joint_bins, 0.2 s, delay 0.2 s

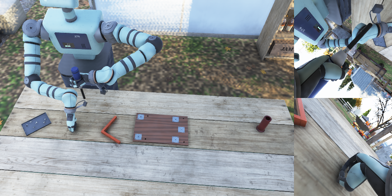R joints 57 12 -57 84 42 -101 102, 523 43 757, 0 0 -100, 100 -1 0, 0, tips 15 34 89, 16 45 91, 5 37 57. L joints 88 82 -76 115 -7 42 -16, 485 86 1098, 62 -78 -10, 78 61 13, 0, tips 31 -55 85, 16 -29 60, 4 -28 60. Torso joints 206. Base. Camera 1201 517 1905, -63 -5 -77, -7 100 0

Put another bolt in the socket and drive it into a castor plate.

128 128 128 128 128 128 128 0 128 127 129 128 129 128 128 128 128 128 128 128 128 128 128 128 0 128 128 128 129 128 129 128 128 128 128 128 128 128
